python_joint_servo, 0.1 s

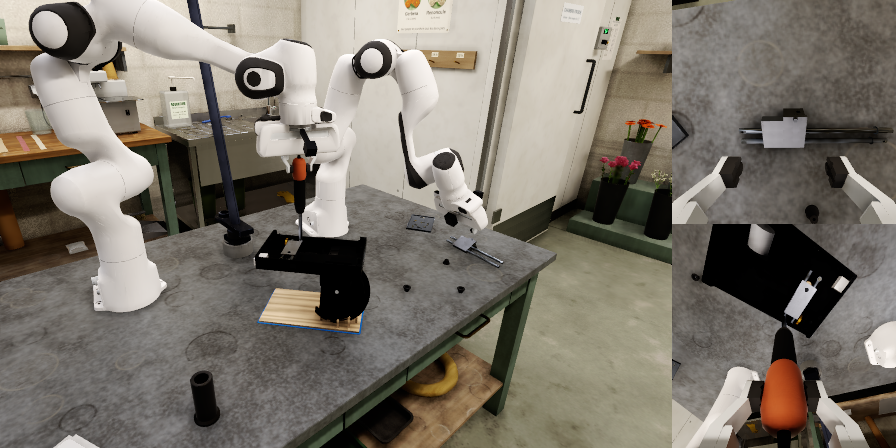R joints 31 -16 19 129 5 66 -112, 348 13 376, 1 0 -100, -34 -94 0, 34. L joints -21 15 -11 141 -77 20 -56, 477 607 97, 8 48 -87, 99 -16 0, 74. Camera 1133 -550 649, -69 60 -41, 65 76 2
right.servo_j([0.550, -0.281, 0.337, 2.248, 0.095, 1.153, -1.959])
right.gripper.move(0.034)
left.servo_j([-0.360, 0.261, -0.185, 2.468, -1.346, 0.346, -0.986])
left.gripper.move(0.074)

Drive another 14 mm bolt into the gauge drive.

right.servo_j([0.550, -0.279, 0.338, 2.256, 0.096, 1.143, -1.959])
right.gripper.move(0.000)
